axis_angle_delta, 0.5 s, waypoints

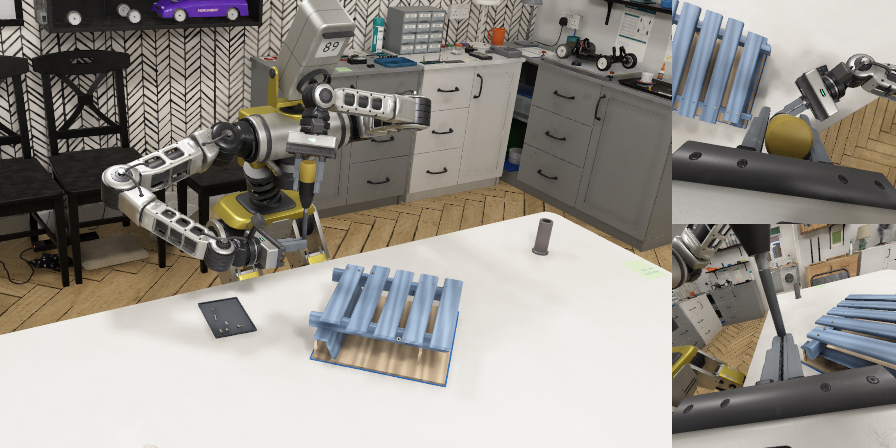R 360 -176 153, 4 100 -8, 100 -4 0, 2. L 365 -172 299, 31 -30 -90, -71 -71 0, 36. Base. Camera 1645 -1066 944, -72 55 -42, 58 81 7

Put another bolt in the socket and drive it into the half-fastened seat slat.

right position: 0.0 0.0 0.2; rotation: 0.94 -0.20 0.29 0.4; gripper: 0.0
left position: 0.0 0.0 0.3; rotation: 0.62 -0.17 -0.77 0.2; gripper: 2.6
base: 0.0 0.0 0.0
